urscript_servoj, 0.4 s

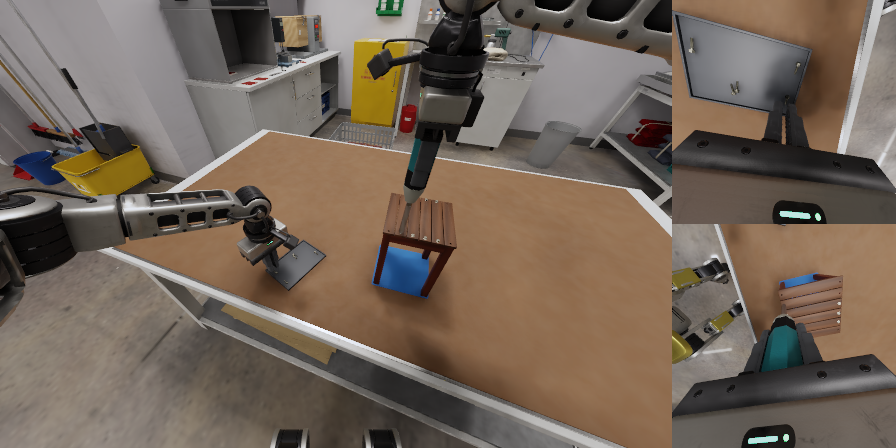R joints 112 35 -92 97 -71 99 -11, 433 -132 345, 1 0 -100, 96 -27 1, 34. L joints 76 34 -100 83 -100 71 -78, 479 171 31, -1 0 -100, -77 64 0, 7. Torso joints 413. Base. Head 0 44. Camera 121 0 530, 72 0 -70, 0 -100 0
servoj([1.9608, 0.6083, -1.6022, 1.6905, -1.2397, 1.7197, -0.1914]) # right
rq_move(176) # right
servoj([1.3193, 0.5926, -1.7515, 1.4513, -1.7445, 1.2318, -1.3532]) # left
rq_move(239) # left
set_torso([0.413])
set_base([0.000, 0.000, 0.0000])
set_head([-0.0011, 0.7696])

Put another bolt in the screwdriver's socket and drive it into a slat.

servoj([1.9374, 0.6104, -1.5815, 1.6918, -1.2543, 1.7286, -0.1881]) # right
rq_move(252) # right
servoj([1.3199, 0.5917, -1.7510, 1.4497, -1.7431, 1.2332, -1.3544]) # left
rq_move(236) # left
set_base([0.000, 0.000, 0.0002])
